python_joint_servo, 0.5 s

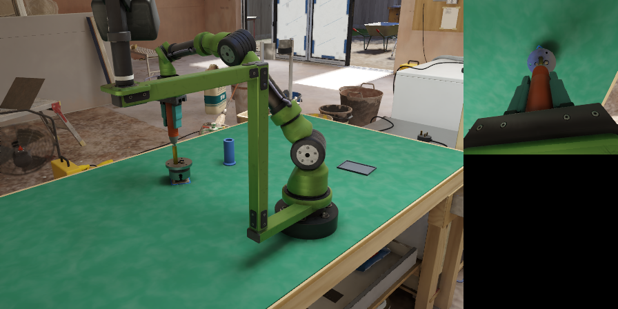R joints -34 33 -35 75 -9 93 49, 472 93 208, 0 0 -100, 98 22 0, 33. Camera -605 806 596, 69 -62 -37, -67 -74 -3
arm.servo_j([-0.591, 0.568, -0.617, 1.313, -0.165, 1.624, 0.849])
arm.gripper.move(0.033)

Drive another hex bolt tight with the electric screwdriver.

arm.servo_j([-0.589, 0.571, -0.616, 1.325, -0.153, 1.604, 0.854])
arm.gripper.move(0.000)
